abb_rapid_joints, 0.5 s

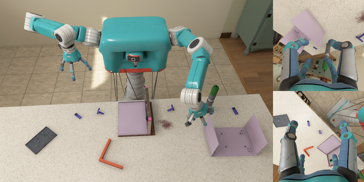R joints 140 91 -103 118 128 -98 -38, 335 -317 327, 0 1 -100, 0 100 1, 126, tips 0 -73 123, 72 0 123, 0 72 123, -72 0 123. L joints 117 36 -121 48 -64 100 -61, 587 310 229, -14 45 -88, 6 -88 -46, 69, tips 0 42 123, 41 0 123, 0 -41 123, -41 0 123. Torso joints 335. Base. Camera 1151 -21 1088, -65 2 -76, 3 100 -1
T_ROB_R: MoveAbsJ [139.8,91.1,-102.8,118.0,128.0,-97.8,-37.9], vmax, fine, tool0;
T_ROB_R: g_MoveTo 126.1;
T_ROB_R: Set_thumb [0.0,-72.6,123.2];
T_ROB_R: Set_index [72.4,0.0,123.3];
T_ROB_R: Set_middle [0.0,72.4,123.3];
T_ROB_R: Set_ring [-72.4,0.0,123.3];
T_ROB_L: MoveAbsJ [117.1,35.6,-120.9,48.2,-64.3,99.9,-61.4], vmax, fine, tool0;
T_ROB_L: g_MoveTo 69.3;
T_ROB_L: Set_thumb [0.0,41.6,122.9];
T_ROB_L: Set_index [41.3,0.0,122.9];
T_ROB_L: Set_middle [0.0,-41.2,123.3];
T_ROB_L: Set_ring [-41.4,0.0,123.1];
Set_torso [335.4];
Set_base [0.0,0.0,0.0];

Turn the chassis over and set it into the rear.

T_ROB_L: MoveAbsJ [117.7,38.4,-126.4,55.9,-69.3,90.4,-28.8], vmax, fine, tool0;
T_ROB_L: g_MoveTo 69.5;
T_ROB_L: Set_thumb [0.0,41.5,123.1];
T_ROB_L: Set_index [41.5,0.0,122.9];
T_ROB_L: Set_middle [0.0,-41.2,123.1];
T_ROB_L: Set_ring [-42.1,0.0,123.1];
